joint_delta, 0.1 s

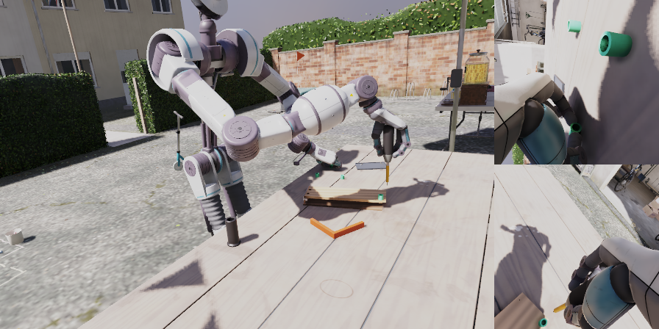R joints 60 13 -57 86 36 -79 25, 727 111 983, -7 -7 -99, 86 50 -10, 24, tips 23 36 153, 33 79 153, 7 82 153. L joints 3 62 -51 121 -21 -90 56, 350 465 768, -6 74 -67, -100 -8 0, 3, tips 24 -42 132, 27 -75 135, 9 -55 81. Torso joints 568. Base. Camera 1056 -1065 1352, -61 73 -31, 78 61 -11

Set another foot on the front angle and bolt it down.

R500500500501500499500485t501525491i498490496m500487495 L500500500500500500500497t500498499i500503499m500500500 B500500500
